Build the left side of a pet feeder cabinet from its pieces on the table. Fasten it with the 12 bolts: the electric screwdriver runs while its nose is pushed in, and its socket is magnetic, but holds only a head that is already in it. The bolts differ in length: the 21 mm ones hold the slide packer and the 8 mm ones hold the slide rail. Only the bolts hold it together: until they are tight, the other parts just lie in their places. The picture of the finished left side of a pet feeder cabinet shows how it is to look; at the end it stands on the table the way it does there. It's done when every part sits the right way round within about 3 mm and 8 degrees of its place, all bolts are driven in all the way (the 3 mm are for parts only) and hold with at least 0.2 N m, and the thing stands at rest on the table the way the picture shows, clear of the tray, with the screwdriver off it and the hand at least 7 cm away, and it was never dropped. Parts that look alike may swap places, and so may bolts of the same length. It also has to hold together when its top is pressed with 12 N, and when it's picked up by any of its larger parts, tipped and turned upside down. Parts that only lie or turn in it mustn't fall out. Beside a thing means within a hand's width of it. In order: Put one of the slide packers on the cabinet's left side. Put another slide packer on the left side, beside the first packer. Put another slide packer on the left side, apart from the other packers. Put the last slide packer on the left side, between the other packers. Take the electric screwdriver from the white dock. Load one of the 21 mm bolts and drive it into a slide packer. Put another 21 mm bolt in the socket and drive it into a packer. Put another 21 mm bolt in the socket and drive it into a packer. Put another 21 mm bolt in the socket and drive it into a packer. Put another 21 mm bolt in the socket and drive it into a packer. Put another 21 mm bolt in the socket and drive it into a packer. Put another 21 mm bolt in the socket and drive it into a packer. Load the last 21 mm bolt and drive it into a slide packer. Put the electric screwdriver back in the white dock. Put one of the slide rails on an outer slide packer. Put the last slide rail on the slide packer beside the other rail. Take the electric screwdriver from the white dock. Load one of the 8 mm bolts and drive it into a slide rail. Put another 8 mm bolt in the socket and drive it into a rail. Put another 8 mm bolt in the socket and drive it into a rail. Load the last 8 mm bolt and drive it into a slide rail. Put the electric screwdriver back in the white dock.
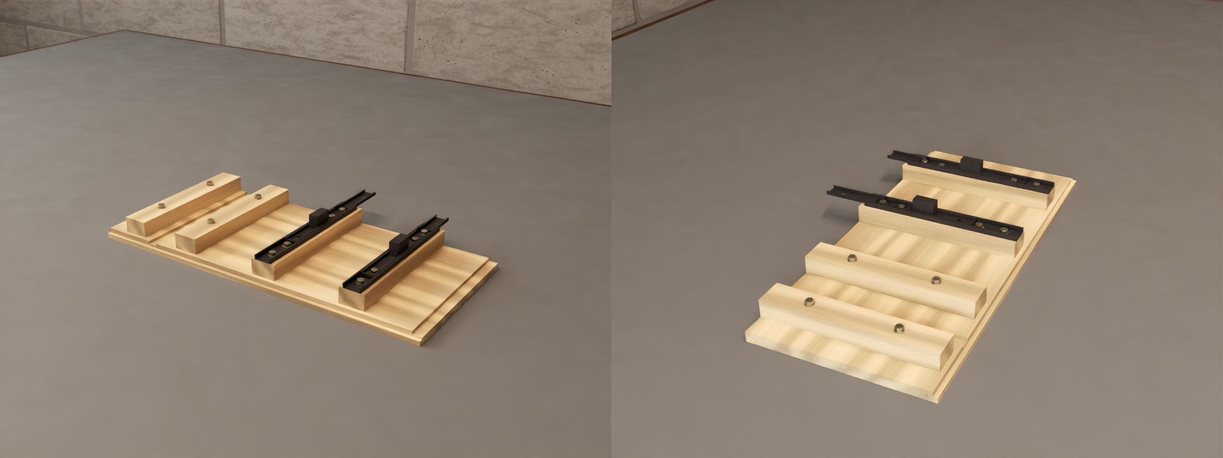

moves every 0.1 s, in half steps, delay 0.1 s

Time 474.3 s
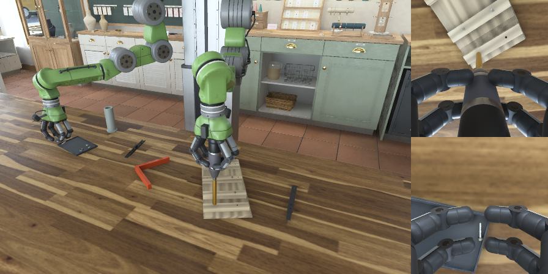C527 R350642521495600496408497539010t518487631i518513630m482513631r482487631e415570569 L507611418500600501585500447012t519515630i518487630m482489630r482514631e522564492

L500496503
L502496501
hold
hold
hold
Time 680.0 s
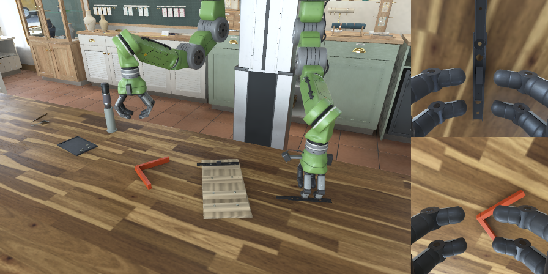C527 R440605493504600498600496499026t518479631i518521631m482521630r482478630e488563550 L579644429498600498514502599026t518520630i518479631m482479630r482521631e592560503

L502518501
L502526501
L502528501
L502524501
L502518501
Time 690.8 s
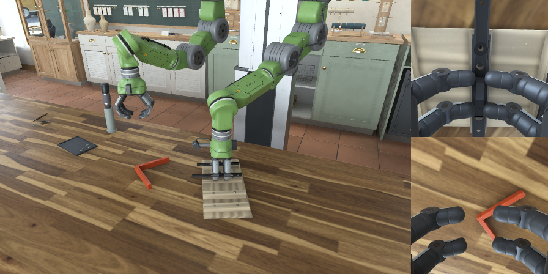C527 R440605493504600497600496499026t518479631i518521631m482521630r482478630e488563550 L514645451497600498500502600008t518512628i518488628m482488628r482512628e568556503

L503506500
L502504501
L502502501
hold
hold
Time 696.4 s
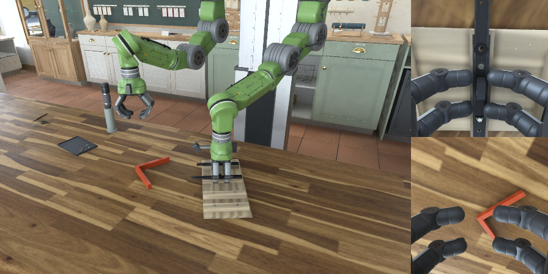C527 R440605493504600497600496499026t518479631i518521631m482521630r482478630e488563550 L514646451497600498500502600014t519515630i518486629m482485629r482513628e568556503

Li500495501m500495501r500509503
Lt500504501i500496501m500496501r500510504
Lr500505502
Lr500500501
hold
L502496501
L502486501
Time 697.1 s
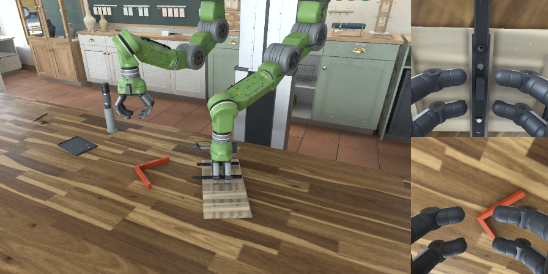C527 R440605493504600497600496499026t518479631i518521631m482521630r482478630e488563550 L514647451497600498500502600026t519521631i518480630m482480630r482521631e568557503

L502474501
L502466501
L502466501
L501476498
hold
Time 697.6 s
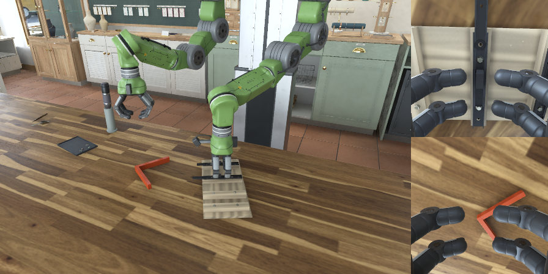C527 R440605493504600497600496499026t518479631i518521631m482521630r482478630e488563550 L514640451497600498500502600026t519521631i518480630m482480630r482521631e569555504

L502498501
hold
hold
hold
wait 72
R502486501 L502490501500502500500
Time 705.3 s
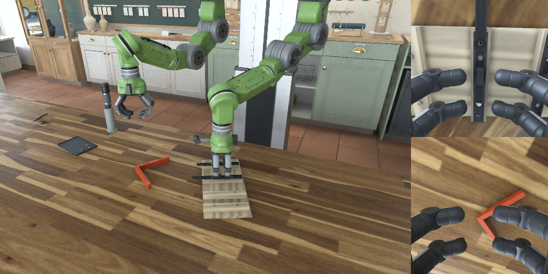C527 R440605493504600497600496499026t518479631i518521631m482521630r482478630e488563550 L514639451497600498500502600026t519521631i518480630m482480630r482521631e569554504

R502468501 L500478500500504500500t500501500i500497501m500497501r500502500
R503442500e498452496 L493460502500518500500t500507500i500492500m500492500r500507499
R503420500e498426496 L487448507500532500500t500510501i500490500m500490500r500510499e496490502
R503406500e498414496 L480438509497552500500i500492500r500508500
R503412502 L476440517498566499500e489494504
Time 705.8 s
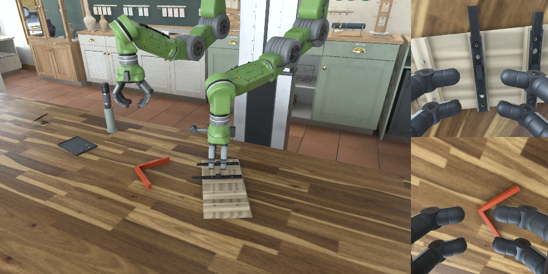C527 R440589493503600497600497499026t518479631i518521631m482521630r482478630e488550549 L511629452497600498522502598044t519530632i518471630m482471631r482529630e568551505

R503428502 L469432514500574500500
R500454503 L469434514500576500500t500500499
R500474500 L467430510500576500500
R502490501 L469434514500574500500
L468432515500574500500
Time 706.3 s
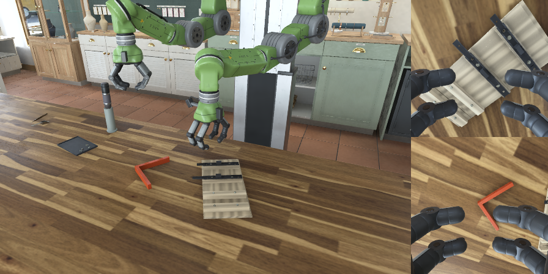C527 R440578493503600497600496499026t518479631i518521631m482521630r482478630e487542548 L503614455496600499574503568046t519531631i518469630m482469631r482531631e565548505

L470432515498576499500
L469430514498576499500
L469432514500576500500
L469434514501574498500
L469434514501574498500
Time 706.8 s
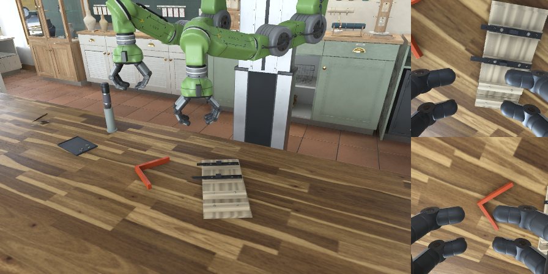C527 R440579493504600497600496499026t518479631i518521631m482521630r482478630e487542549 L493595460497600501600503500046t519531631i518469631m482469631r482531631e558540504

L470434512500572500500
L473438512500568500500
L480450509500554500500
L488466509500536500500
L496484505500518500500
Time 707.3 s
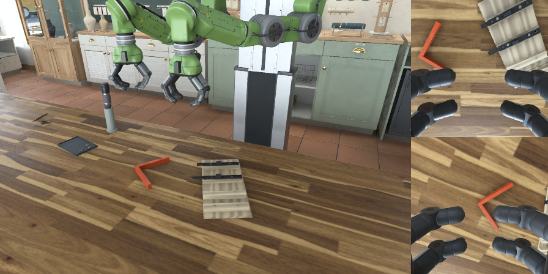C527 R440579493504600497600496499026t518479631i518521631m482521630r482478630e487542549 L486582463498600502587503451046t519531631i518469631m482469631r482531631e552534503

L500492503
hold
hold
hold
B499499500
B498494500
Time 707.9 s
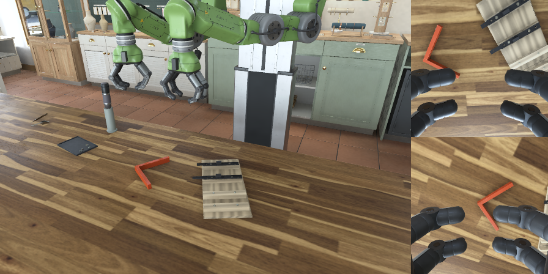C527 R440579493504600497600496499026t518479631i518521631m482521630r482478630e487542549 L486581463498600502585503447046t519531631i518469630m482469631r482531631e551533503

B496488500
B493480500
B490474500
B488468500
B487462500
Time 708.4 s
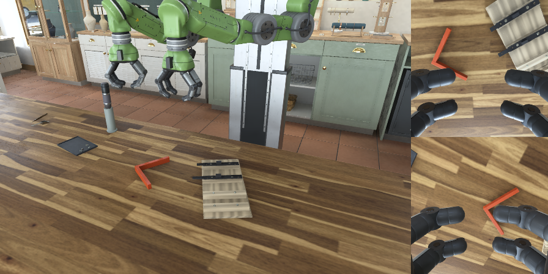C527 R432578501503600498600497499026t518479631i518521631m482521630r482478630e479542557 L478581471498600502585503447046t519531631i518469631m482469631r482531631e544533511

B485456500
B483452500
L499500502 B481448500
B479444500
B478440500
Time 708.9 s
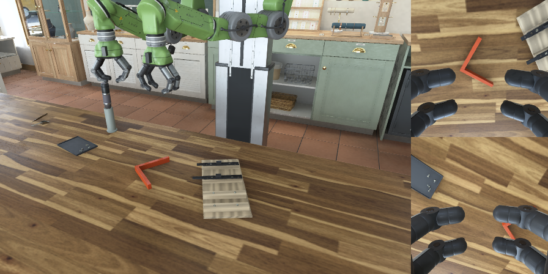C527 R415579518504600498600496499026t518479631i518521631m482521630r482478630e465542571 L461581488498600502585503447046t519531631i518469630m482469631r482531631e529533525

B478438500
B477436500
B477435500
B477435500
B477436500
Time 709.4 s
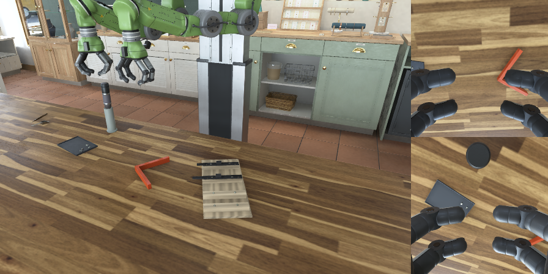C527 R388579545504600497600496499026t518479631i518521631m482521630r482478630e436542601 L434581515498600502585503447046t519531631i518469631m482469631r482531631e500533555

B477437500
B478439500
B479441500
B480445500
B481448500
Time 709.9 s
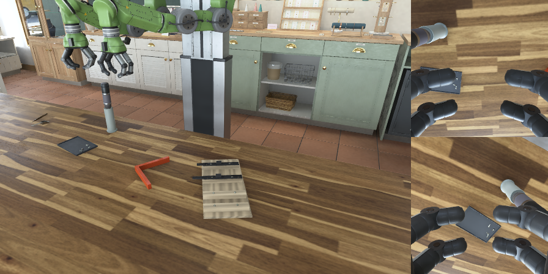C527 R367579567504600497600496499026t518479631i518521631m482521630r482478630e417542620 L413581537498600502585503447046t519531631i518469631m482469631r482531631e481533574

B483452500
B485458500
B487464500
B489470500
B491476500
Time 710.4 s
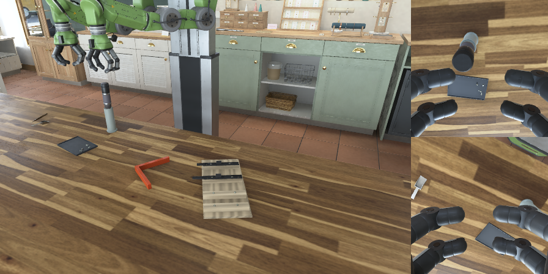C527 R350579584504600497600496499026t518479631i518521631m482521630r482478630e399542638 L397581554498600502585503447046t519531631i518469631m482469631r482531631e464533592

B494483500
B496489500
hold
hold
hold
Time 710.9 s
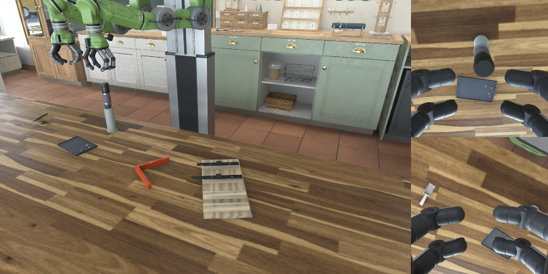C527 R346579589504600497600496499026t518479631i518521631m482521630r482478630e393542644 L392581559498600502585503447046t519531631i518469631m482469631r482531631e458533598

hold
hold
hold
hold
hold
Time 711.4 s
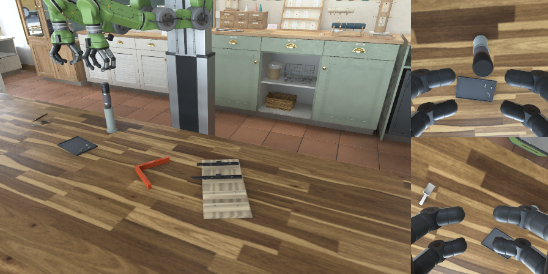C527 R346579589504600497600496499026t518479631i518521631m482521630r482478630e393542644 L392581559498600502585503447046t519531631i518469631m482469631r482531631e458533598

hold
hold
hold
L504502501
L504512501
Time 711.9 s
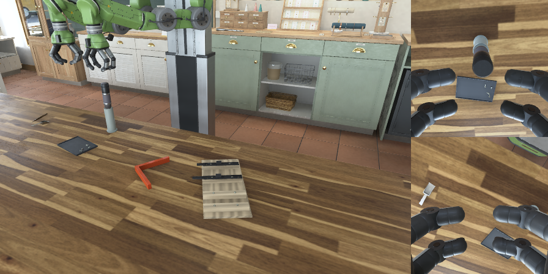C527 R346579589504600497600496499026t518479631i518521631m482521630r482478630e393542644 L392581559498600502585503447046t519531631i518469631m482469631r482531631e458533598

L506518499
L507520498
L508514496
hold
L503500500
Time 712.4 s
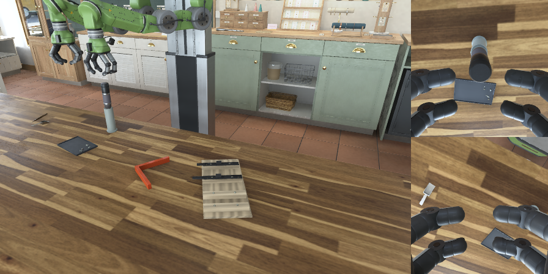C527 R346579589504600497600496499026t518479631i518521631m482521630r482478630e393542644 L393585558498600502585503447046t519531631i518469631m482469631r482531631e458535598

hold
hold
hold
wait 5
L503504502
L505514504
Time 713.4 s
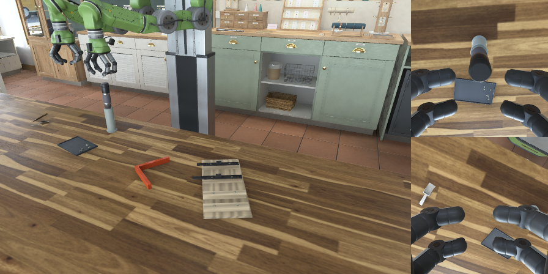C527 R346579589504600497600496499026t518479631i518521631m482521630r482478630e393542644 L393586558498600502585503447046t519531631i518469631m482469631r482531631e458535598

L505530504
L506548502499502502500
L504562501
L503570502
L502574501
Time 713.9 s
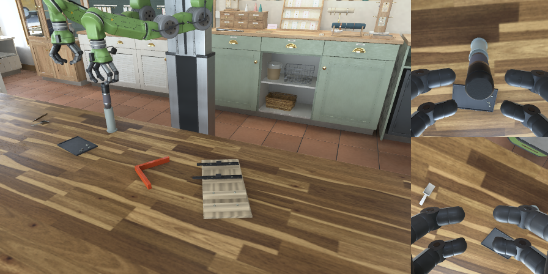C527 R346579589504600497600496499026t518479631i518521631m482521630r482478630e393542644 L393599558498600502584503446046t519531631i518469630m482469631r482531631e460542599

L502576501
L502570501
L502562501
L502548501
L503534502
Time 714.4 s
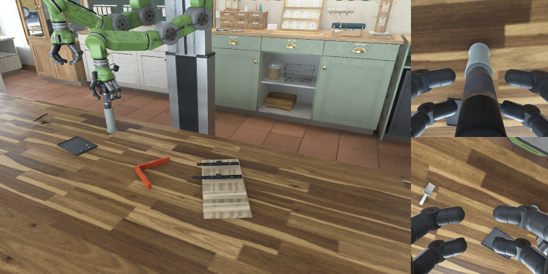C527 R346579589504600497600496499026t518479631i518521631m482521630r482478630e393542644 L393615558498600502584503446046t519531631i518469630m482469631r482531631e460548599

L503520502
L503514502
Lt500497500i500504500m500504500r500495500
Lt500491500i500505500m500505500
Lt500494500i500505500m500505500r500495500
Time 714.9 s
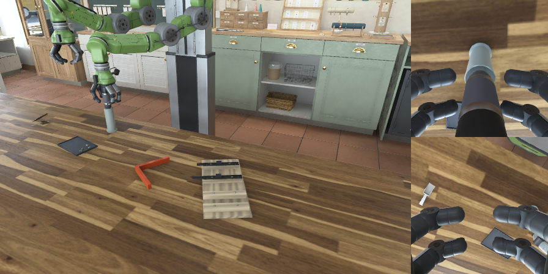C527 R346578589504600497600496499026t518479631i518521631m482521630r482478630e393542644 L393617558497600501584504446040t519528631i518472630m482472630r482528631e460549599

Lt500496500i500505500m500505500r500495500
Li500505500m500505500r500495500
Lt500498500i500504500m500504500
Lt500498500i500503500
Lt500501500i500501500
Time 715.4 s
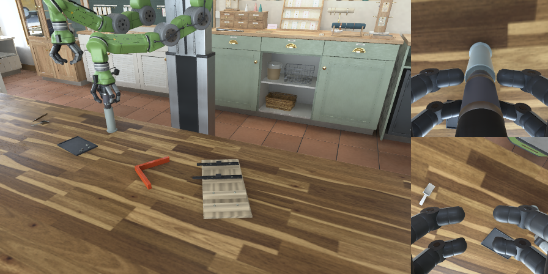C527 R346578589504600497600496499026t518479631i518521631m482521630r482478630e393542644 L392617558497600501584504446028t519523631i518479630m482478630r482522631e460549599

Lt500499499i500505498m500505498r500494498
Lt500495497i500509496m500510496r500490496
hold
Lt500493498i500509497m500509497r500491497
Li500507498m500506498r500492497
Lt500496499i500508498m500507498r500491497
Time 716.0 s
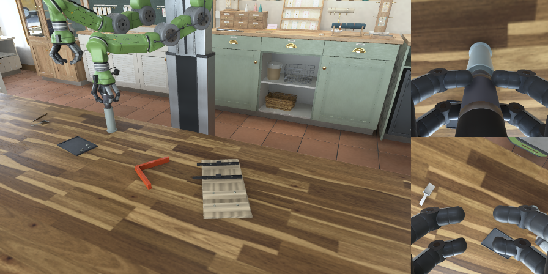C527 R346578589504600497600496499026t518479631i518521631m482521630r482478630e393542644 L392617558497600501584504446016t519517628i518486627m482487627r482515628e460549599

hold
hold
Lr500490496
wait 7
L508508503
L508498503
L508482503
L506460502i500508496m500507496
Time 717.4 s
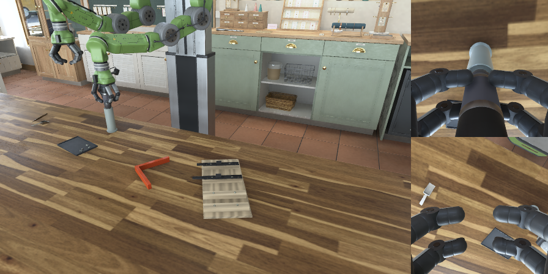C527 R346579588504600498600496499026t518479631i518521631m482521630r482478630e393542644 L393617558497600502584503446013t519515628i518486629m482487629r482514630e460549599

L503434502
L503418502500498500500
L503410502501498498500
L500408500t500498499
L500410497i500508495
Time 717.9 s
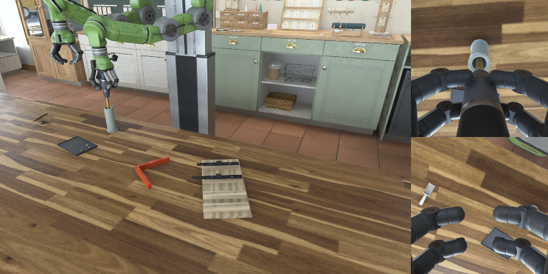C527 R346578589504600497600496499026t518479631i518521631m482521630r482478630e393542644 L393600558497600502585503447013t519515628i518487629m482488629r482515630e460544599

L501414498502500497500r500490494e486458489
L503430500
L503448500
L503470500
hold
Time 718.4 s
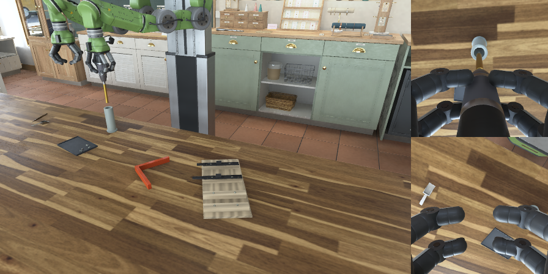C527 R346579589504600497600496499026t518479631i518521631m482521630r482478630e393542644 L393584558499600503585502447013t519515628i518487629m482488628r482514630e458535598

hold
L503498502
hold
hold
Lt500499500
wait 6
Li500508494
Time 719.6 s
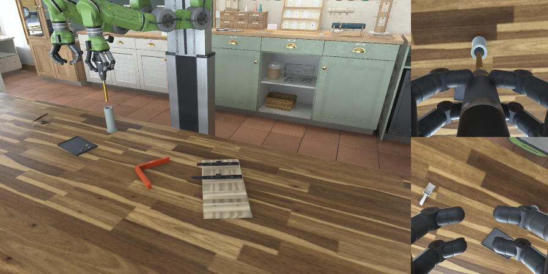C527 R346579589504600497600496499026t518479631i518521631m482521630r482478630e393542644 L393583558499600503585502447013t519515629i518487629m482488628r482515630e458534598

hold
hold
Lm500506497
hold
hold
hold
hold
hold
hold
hold
hold
hold
hold
hold
hold
hold
Li500509494
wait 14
Lt500499500
hold
hold
Lm500505497
hold
hold
Li500509493
Lr500490493
hold
hold
hold
hold
R510498497500496500500t500504500i500495500m500495500r500505500 L511498499
R523498493502490501500 L525500494
R545498482502480501500i500495500m500495500e518494496 L548502484
R570498469502470504500t500503500i500495500m500495500r500505500 L571504475
R589498461502462504500t500503500 L590508467
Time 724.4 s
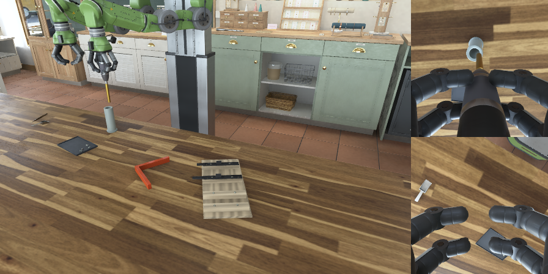C527 R351579586503600499600497509017t518483631i518516631m482516630r482483630e397541644 L399584556499600503585503447013t519515629i518487629m482488628r482515630e464536598

R600500457503458502500t500503500 L600514464m500505498
R602496455504456501500t500500499i500498499 L602512461e552528498
R602500455506454502500t500502498i500495497m500495498r500505498 L602512461500500497500
R599500456504454501500t500505497i500491495m500491496r500508496 L601512463
R599500456504454501500t500506497i500491495m500490495r500510495 L601512463
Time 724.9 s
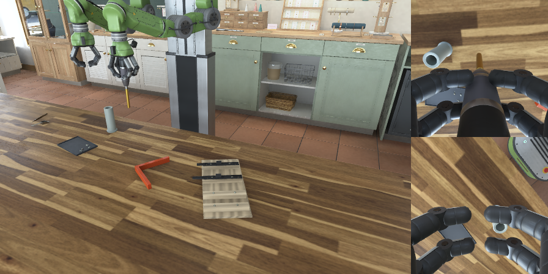C527 R374579575500600503591499542010t518485630i518512630m482512630r482487630e404541641 L421587547498600503585503447013t519515629i518487629m482488628r482515630e475541599

R588498460504460501500t500500502i500504502m500504502r500497502e524480473 L601512463
R576496466503468500500 L602512461500500497500
R553496478501478498500 L604514462e535522494
R529500490501488498500 L603516464
R510498497501494498500 L600512464
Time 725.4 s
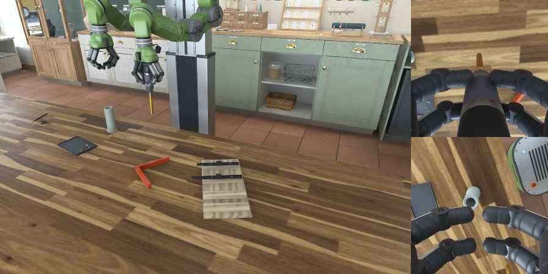C527 R395579565498600507572497569008t518488630i518512630m482512630r482488630e410538634 L450592536499600503585502447013t519515629i518487629m482488628r482515630e489548599

L598508463
L596510466500500497500
R500500503 L592510468
L576508471
L556504481
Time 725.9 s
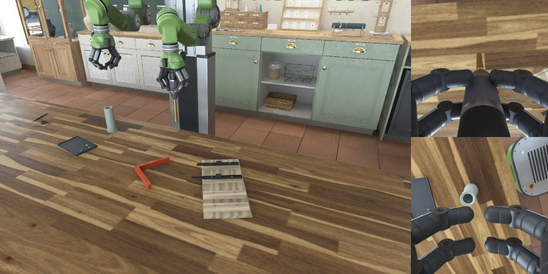C527 R396579564498600507571496570009t518487631i518513630m482513631r482487630e410538634 L473595527500600503585502447013t519515629i518487629m482488628r482515629e495550597

L531500489
hold
L500496503
hold
hold
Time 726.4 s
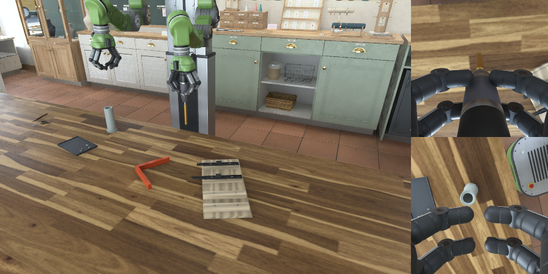C527 R396579564498600507571496570009t518487631i518513630m482513631r482487630e410538634 L481596524500600503585501447013t519515629i518487629m482488628r482515629e497550596

B501500500
B506500500
B515500500
L498498499 B525499500
B535499500
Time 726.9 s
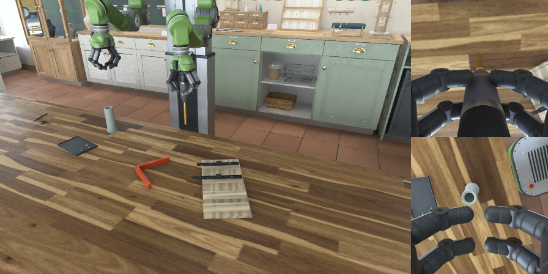C527 R396578563498600507571497570009t518487631i518513630m482513631r482487630e409538631 L480595522500600502585501447013t519515629i518487629m482488628r482515629e496550593

B543499500
B548499500
B552499500
B554499500
B553499500
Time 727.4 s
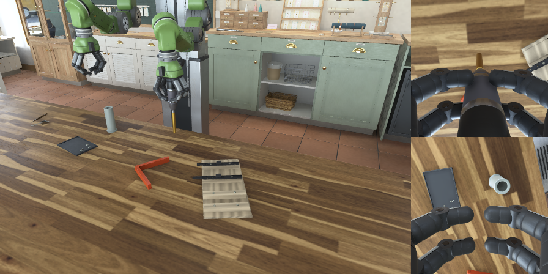C527 R383579539498600507571496570009t518487631i518513630m482513631r482487630e396538607 L468596499500600503585501447013t519515629i518487629m482488628r482515629e483550569

B550499500
B545499500
B538499500
B529499500
B520499500
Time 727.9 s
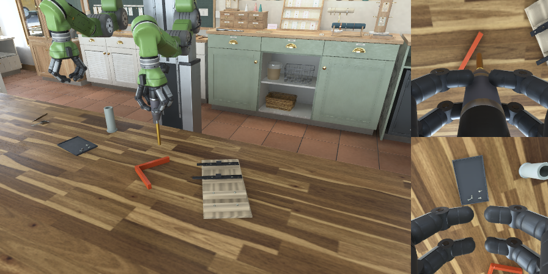C527 R374579520498600508571496570009t518487631i518513630m482513631r482487630e388538591 L458596479500600503585501447013t519515629i518487629m482488628r482515629e475550552

B510500500
hold
hold
hold
hold
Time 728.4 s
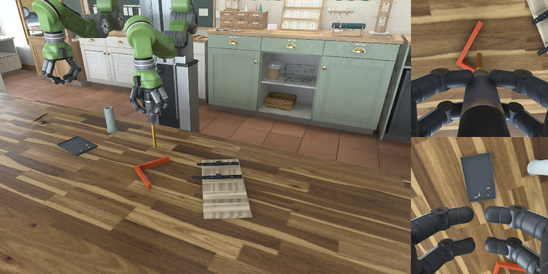C527 R372578516498600507571497570009t518487631i518513630m482513631r482487630e386538586 L457596476500600503585501447013t519515629i518487629m482488628r482515629e472550548

hold
hold
hold
hold
hold
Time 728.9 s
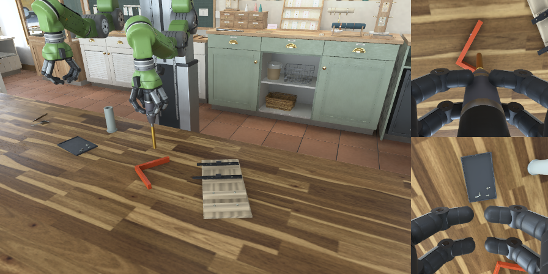C527 R371579515498600507571496570009t518487631i518513630m482513631r482487630e386538586 L456596475500600503585501447013t519515629i518487629m482488628r482515629e472550547

hold
R499500502
R499512502
R499528502e500512503 Li501509494m501504498
R499554502e501520506 Li501509494m501504498
